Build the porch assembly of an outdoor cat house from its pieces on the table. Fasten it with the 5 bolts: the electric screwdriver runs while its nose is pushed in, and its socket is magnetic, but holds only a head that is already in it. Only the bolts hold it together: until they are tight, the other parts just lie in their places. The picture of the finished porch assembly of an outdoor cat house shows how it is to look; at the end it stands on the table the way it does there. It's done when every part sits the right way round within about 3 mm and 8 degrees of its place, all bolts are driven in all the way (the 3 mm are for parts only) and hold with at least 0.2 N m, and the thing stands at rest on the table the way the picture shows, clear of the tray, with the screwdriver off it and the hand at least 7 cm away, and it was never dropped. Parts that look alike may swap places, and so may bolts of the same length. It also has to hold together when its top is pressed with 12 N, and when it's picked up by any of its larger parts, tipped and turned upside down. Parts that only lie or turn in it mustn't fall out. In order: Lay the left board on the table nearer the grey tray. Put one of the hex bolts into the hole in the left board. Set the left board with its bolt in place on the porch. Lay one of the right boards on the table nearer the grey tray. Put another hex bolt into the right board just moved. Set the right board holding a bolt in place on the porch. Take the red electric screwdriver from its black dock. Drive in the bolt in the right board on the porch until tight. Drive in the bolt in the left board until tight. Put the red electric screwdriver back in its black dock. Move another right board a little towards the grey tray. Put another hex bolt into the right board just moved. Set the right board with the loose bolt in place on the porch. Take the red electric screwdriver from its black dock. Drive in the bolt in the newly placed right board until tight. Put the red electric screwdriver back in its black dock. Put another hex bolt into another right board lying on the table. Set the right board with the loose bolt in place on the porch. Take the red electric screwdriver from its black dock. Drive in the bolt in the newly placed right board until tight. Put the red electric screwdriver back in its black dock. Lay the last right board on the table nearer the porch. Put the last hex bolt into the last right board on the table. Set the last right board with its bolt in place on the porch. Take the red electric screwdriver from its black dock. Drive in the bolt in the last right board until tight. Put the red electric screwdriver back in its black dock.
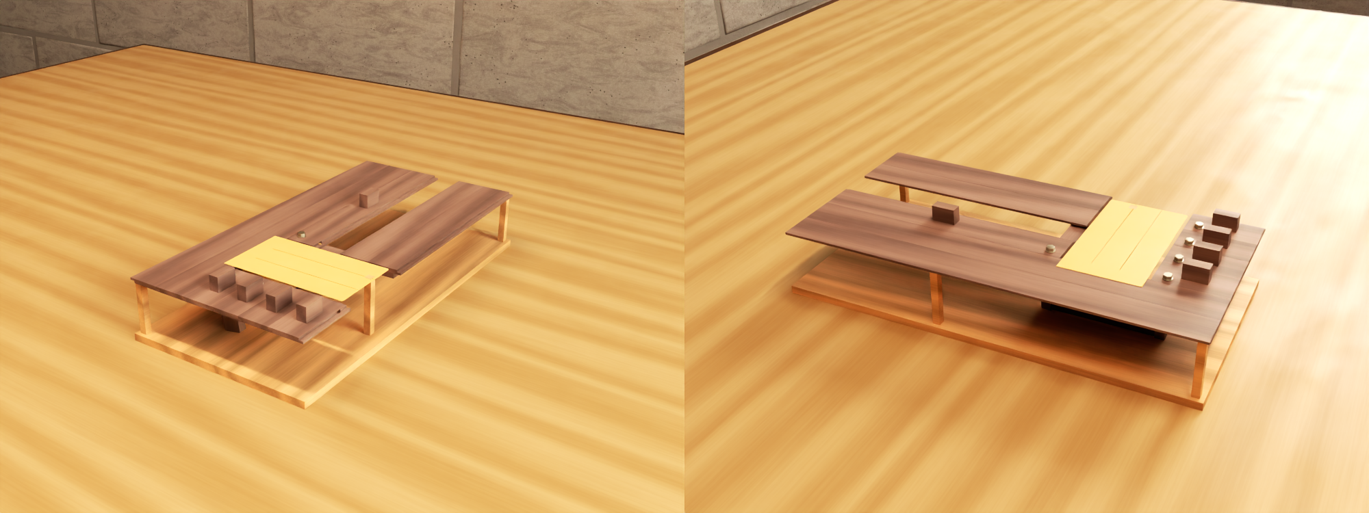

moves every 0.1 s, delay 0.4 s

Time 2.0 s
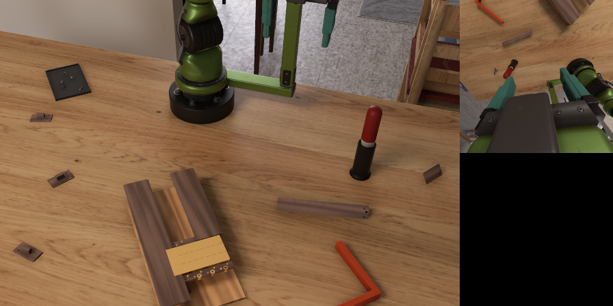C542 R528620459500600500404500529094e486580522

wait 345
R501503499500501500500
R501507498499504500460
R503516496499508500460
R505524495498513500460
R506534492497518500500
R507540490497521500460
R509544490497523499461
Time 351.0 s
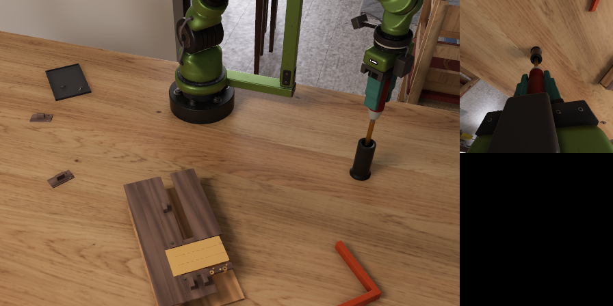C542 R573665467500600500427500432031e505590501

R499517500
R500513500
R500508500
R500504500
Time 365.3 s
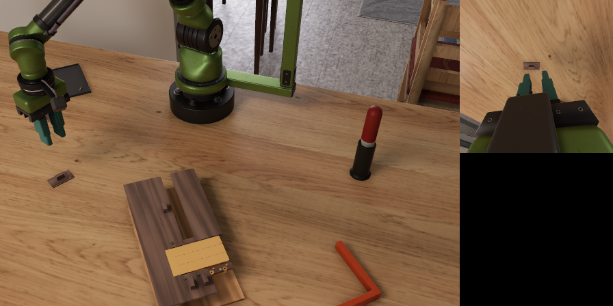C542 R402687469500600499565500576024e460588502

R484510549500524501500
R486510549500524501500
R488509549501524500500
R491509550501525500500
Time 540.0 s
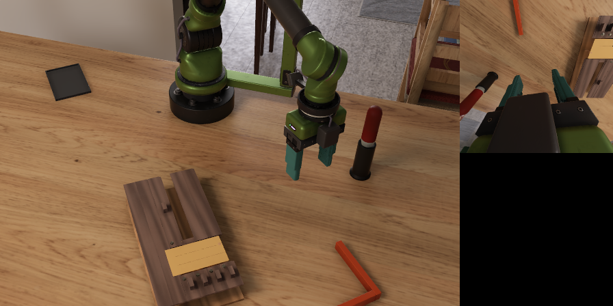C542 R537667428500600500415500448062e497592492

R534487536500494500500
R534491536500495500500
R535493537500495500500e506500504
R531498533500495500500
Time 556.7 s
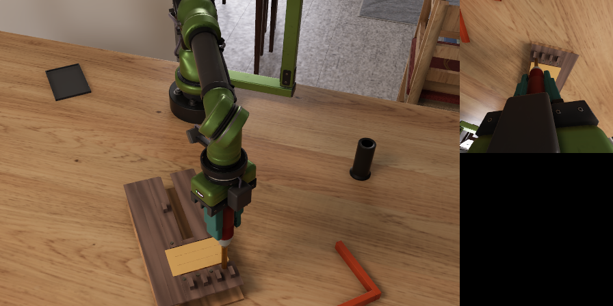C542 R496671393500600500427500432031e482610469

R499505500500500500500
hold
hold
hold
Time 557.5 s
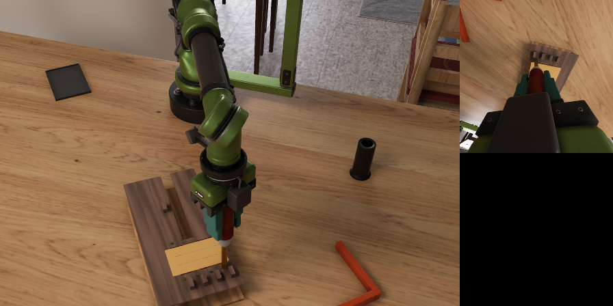C542 R496671393500600500427500432031e482610469

R501499500
R502499502498500502500
R504499505495500504500
R506499507493500506500
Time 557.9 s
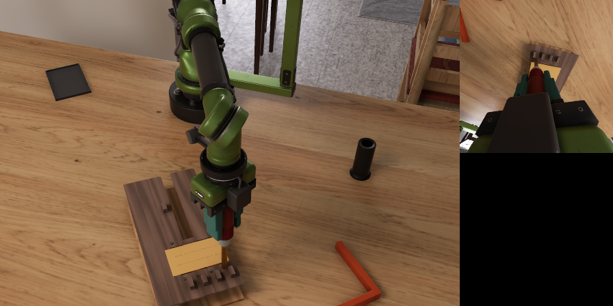C542 R496671393500600500427500432031e482610469

R507500508492500507500
R507500509492500507500
R507501509491500507500
R507501509492500507500
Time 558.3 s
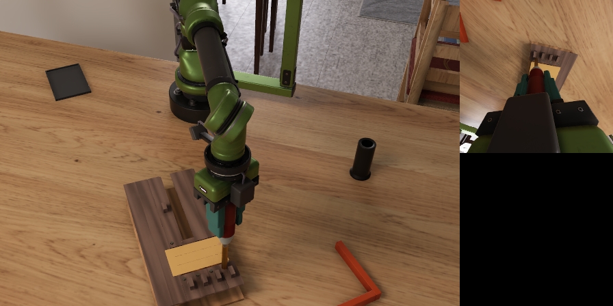C542 R497670394497600496427495432031e483607472

R508502509492500507500
R508502509492500508500
R508503508492500507500
R507503508492500507500
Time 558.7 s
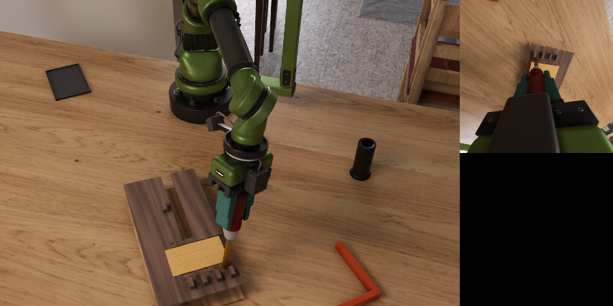C542 R500671398485597481429476434031e487597482

R506503508493500506500
R505501506494500505500
R503498504496500503500
R502496502
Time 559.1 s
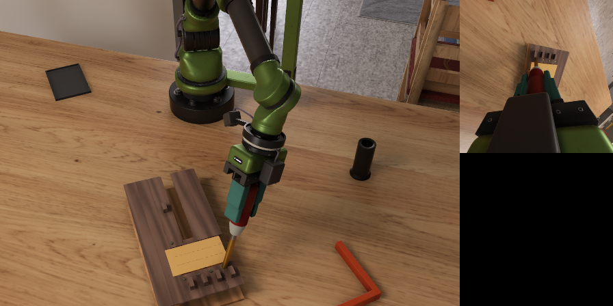C542 R503672401475592471432462438031e490594487

R500497500500501501500
R500498500
hold
R500499500499499500500
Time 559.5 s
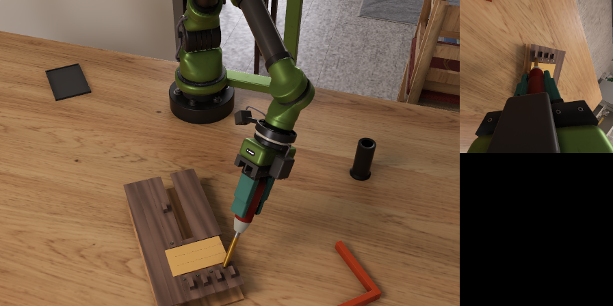C542 R505673404468587462435451442031e493592491

hold
hold
hold
hold
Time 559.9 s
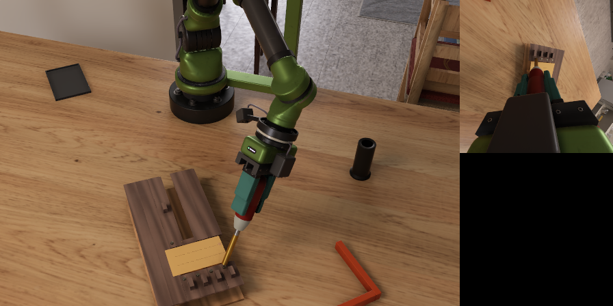C542 R505672404467587462435451442031e493592491

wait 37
R500498500
R500496500
R501493501
R502490502
R507486505500500499500
R513484511501500497500
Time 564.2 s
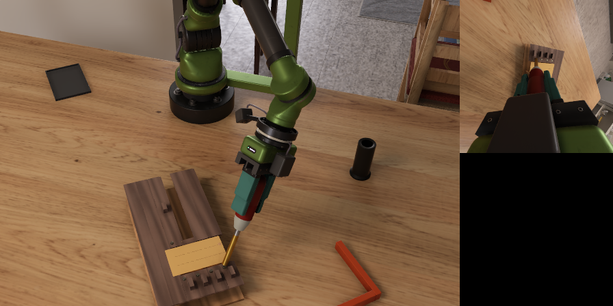C542 R505672404468587462436450442031e493592491

R521485519502499495500
R529487527503499493500
R535487532504499492500
R539487534505499491500
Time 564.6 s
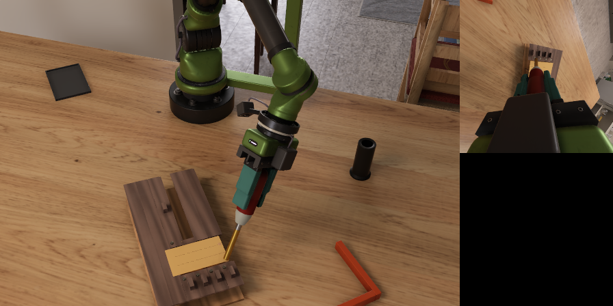C542 R506668405468587462435451442031e493591493

R539488535505499492500
R539488535506500493500
R539488536506500493500
R539487535506499493500
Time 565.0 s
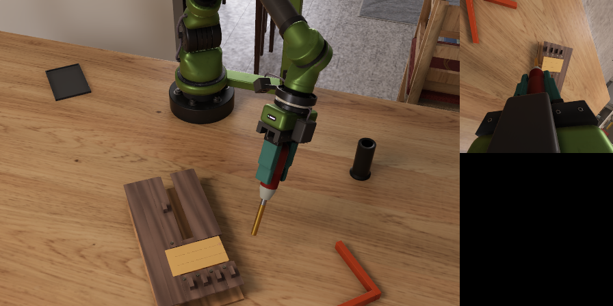C542 R518662416478591465432460439031e492587500

R539488535507499494500
R538487535508500495500
R537487536508500496500
R538487536508500496500
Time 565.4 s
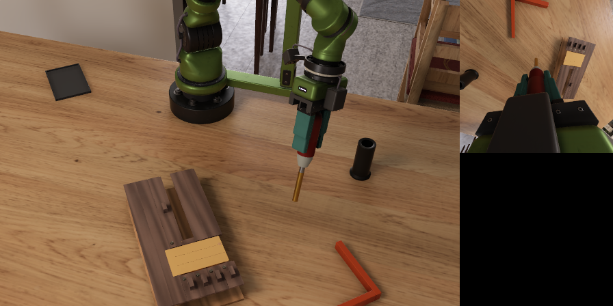C542 R535657431488596473428473436031e493585505

R538487535508500497500
R537488535508500498500
R533491532507500498500
R527498527506500499500
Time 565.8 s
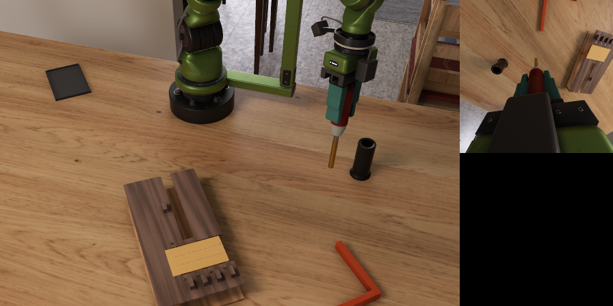C542 R553651449497599485427487433031e497585507

R520507519505500499500
R511518511
R505526505501500500500
R502531502
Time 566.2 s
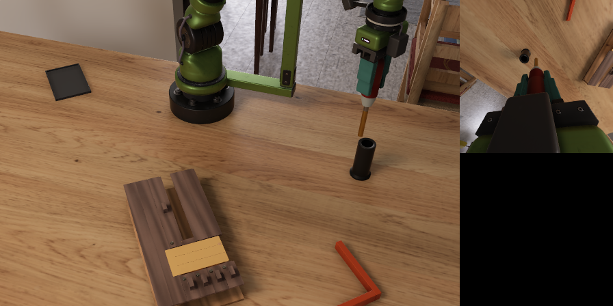C542 R567647462499600495427496432031e501587506

R500533501
R500532500
R500531500
R500529500
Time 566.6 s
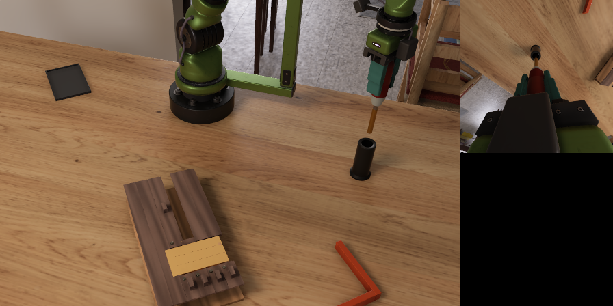C542 R573656468500600500427500432031e505589504

R500526499
R500523499
R500519500
R499515500
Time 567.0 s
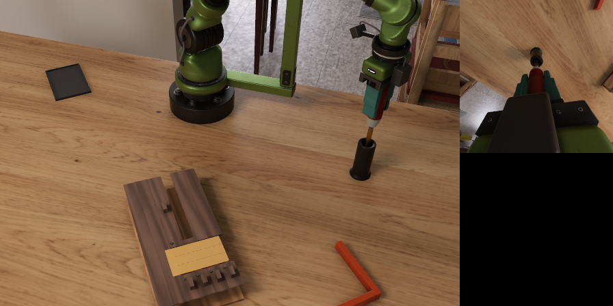C542 R573670468500600500427500432031e507591501

R500509500
R500505500
R500503500
hold
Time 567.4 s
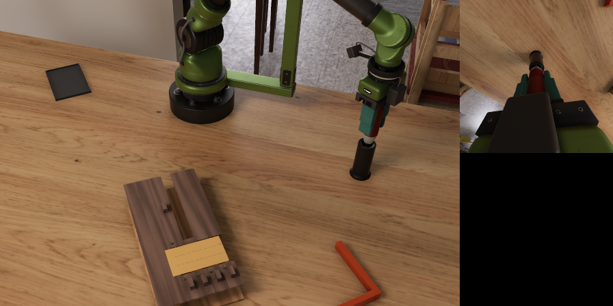C542 R573680467500600500427500432031e508593499

hold
hold
hold
hold
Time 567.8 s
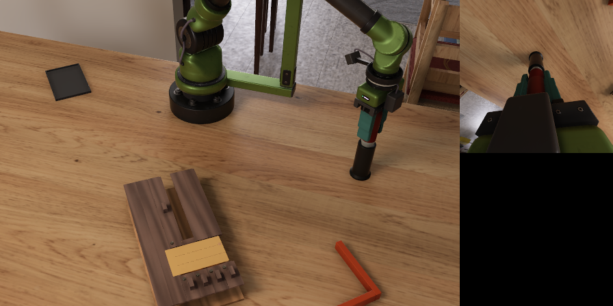C542 R573682467499600500427499432031e509593498

R500501500501500499527
hold
R500501500500500500500
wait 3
R500500500
hold
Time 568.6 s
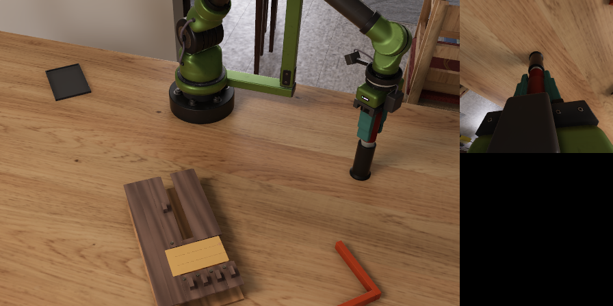C542 R573682467500600500427500432035e509593498

hold
R500495500
R500489500
R500478500
R500469500
R500461500
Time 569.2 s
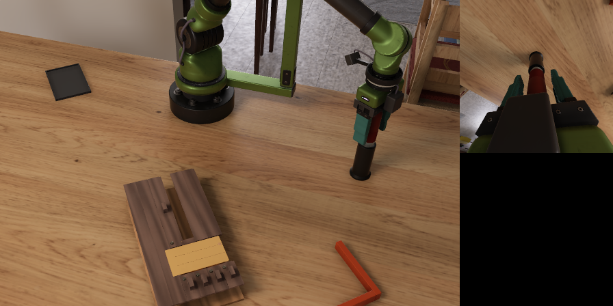C542 R573682467500600500427500432058e509593498

R500457500
R500459500
R499464500
R499474501
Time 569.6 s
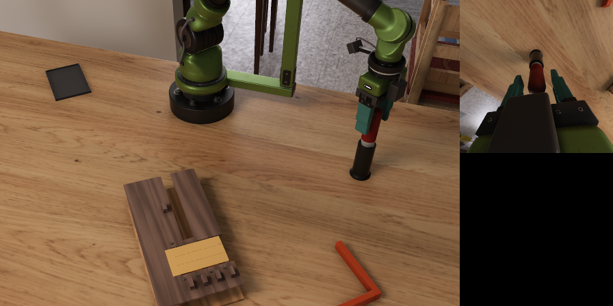C542 R573673467500600500427500432058e507591501

R500484501
R501493500
hold
R500500500
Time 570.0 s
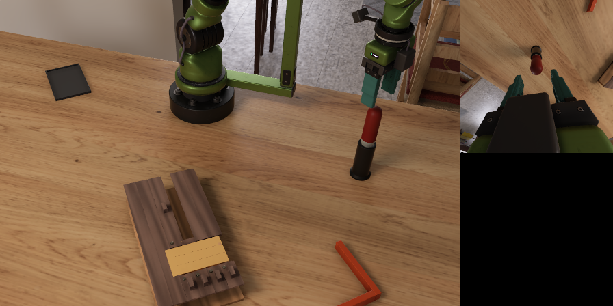C542 R573656467500600500427500432058e504589504

hold
hold
hold
hold
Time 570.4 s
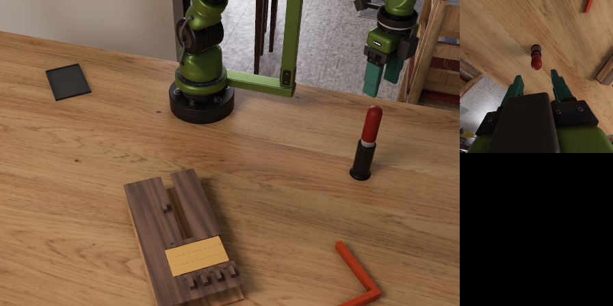C542 R573652468500600500426500432058e504589504

hold
hold
hold
hold
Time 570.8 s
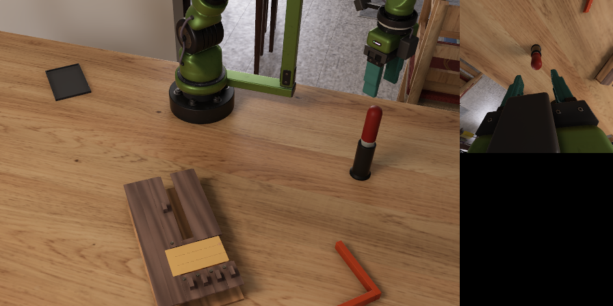C542 R573652468500600500426500432058e504589504

hold
hold
hold
hold
